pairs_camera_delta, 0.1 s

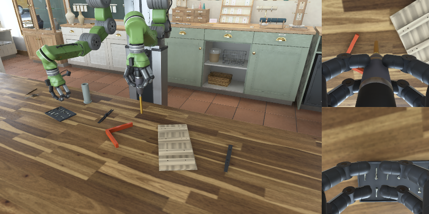R -538 -43 1254, 7 85 52, 80 27 -54, 10, tips 18 -13 131, 18 13 131, -18 13 131, -18 -13 131. L -92 -88 982, 2 89 46, 86 22 -46, 13, tips 19 15 129, 18 -14 129, -18 -13 130, -18 14 130. Base. Camera 589, -1 -89 -46

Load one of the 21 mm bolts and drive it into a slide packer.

R: position x=+1 y=+25 z=+14 rotation rx=-0.5 ry=-0.1 rz=+0.3 grip=+1 thumb thumb_x=+0 thumb_y=+0 thumb_z=+0 index index_x=+0 index_y=+0 index_z=+0 middle middle_x=+0 middle_y=+0 middle_z=+0 ring ring_x=+0 ring_y=+0 ring_z=+0 | L: position x=+0 y=-1 z=-1 rotation rx=+0.1 ry=+0.0 rz=+0.0 grip=-13 thumb thumb_x=+0 thumb_y=-4 thumb_z=-3 index index_x=+1 index_y=+9 index_z=-5 middle middle_x=+1 middle_y=+9 middle_z=-5 ring ring_x=+1 ring_y=-11 ring_z=-7 | base forward=+0 left=+0 turn_left=+0.0
